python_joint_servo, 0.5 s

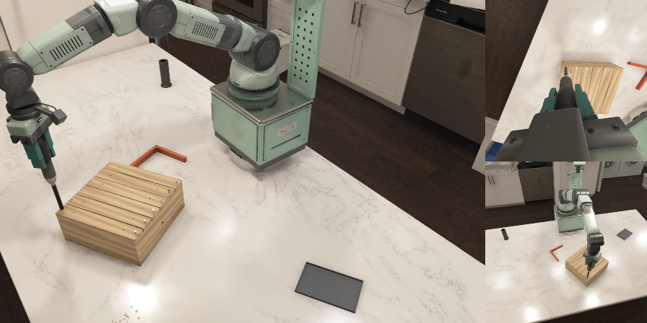R joints -3 55 -8 53 7 73 43, 638 -27 273, -1 1 -100, -73 -69 0, 34. Camera 762 914 913, -48 -62 -62, -79 61 0
arm.servo_j([-0.058, 0.962, -0.134, 0.922, 0.123, 1.277, 0.757])
arm.gripper.move(0.034)

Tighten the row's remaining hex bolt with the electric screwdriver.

arm.servo_j([-0.060, 0.965, -0.135, 0.936, 0.123, 1.258, 0.758])
arm.gripper.move(0.000)
